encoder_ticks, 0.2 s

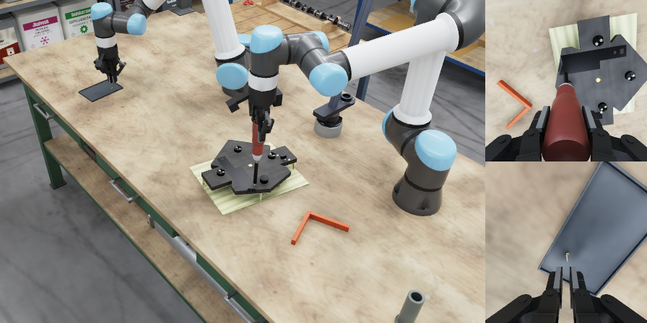R joints -53 17 119 135 92 91, 461 -739 50, -2 -2 -100, 59 -81 0, 8. L joints 25 2 101 103 90 3, 453 87 260, 0 0 -100, -38 -93 0, 36. Camera 1241 849 1063, -53 -55 -64, -74 67 4
1448,2238,3399,3587,3092,3084,8,2336,2073,3194,3217,3073,2084,36

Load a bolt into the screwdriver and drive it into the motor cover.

1449,2251,3402,3602,3092,3068,9,2336,2074,3194,3217,3073,2084,0
